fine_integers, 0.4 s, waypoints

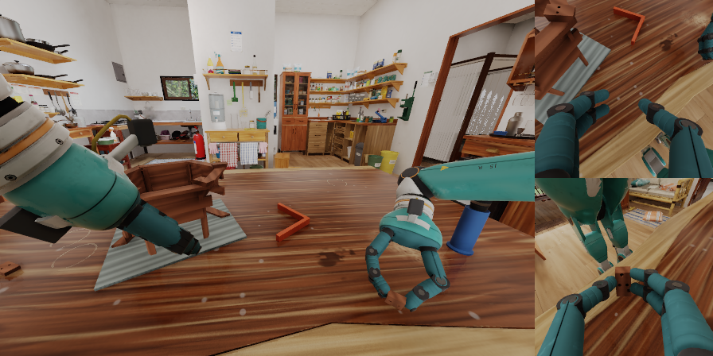R 381 -227 60, -62 60 -51, 69 72 0, 16, tips 0 -18 146, 12 16 146, -12 15 146. L 404 93 168, 46 -34 -82, -59 -81 0, 40, tips 0 29 145, 12 -28 147, -12 -28 146. Base. Head -5 20. Camera 201 -9 321, 93 -9 -34, -9 -100 0
38095,-22746,5991,-7992,-19805,-4537,1627,0,-1781,14577,1151,1587,14606,-1152,1526,14598,40406,9304,16762,26919,-8845,8394,4006,0,2914,14527,1152,-2822,14677,-1152,-2782,14645,0,0,0,-946,3512

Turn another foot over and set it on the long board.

38068,-18015,6166,-10316,-17241,-7076,150,0,-499,14131,1152,738,14278,-1152,537,14211,39613,4917,13684,22243,-12548,9885,4002,0,2919,14522,1152,-2829,14671,-1152,-2790,14639,6,8,0,-946,3512
